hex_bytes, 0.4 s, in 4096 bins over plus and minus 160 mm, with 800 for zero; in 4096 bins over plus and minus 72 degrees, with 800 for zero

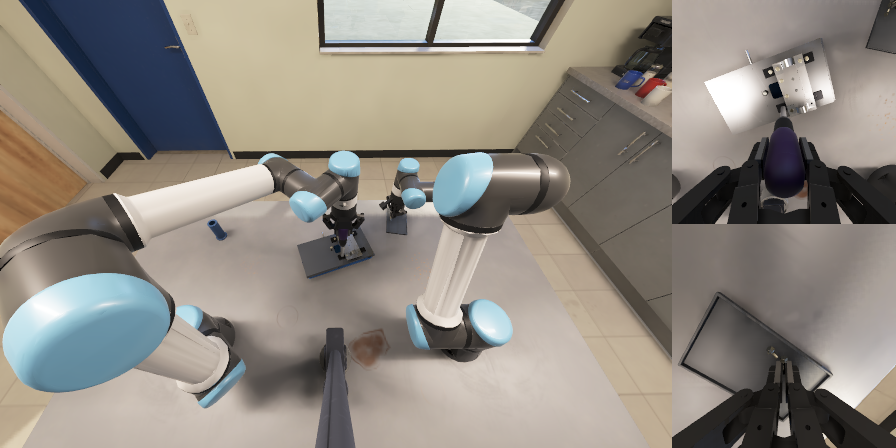R 275 828 683, 0 100 -1, -48 0 88, 3. L 25 625 443, 1 100 1, 100 -1 2, 34. Camera 1616, 0 80 60, 100 0 0

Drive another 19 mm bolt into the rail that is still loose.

800800800800800800FFF7FA7F9800800800800B64
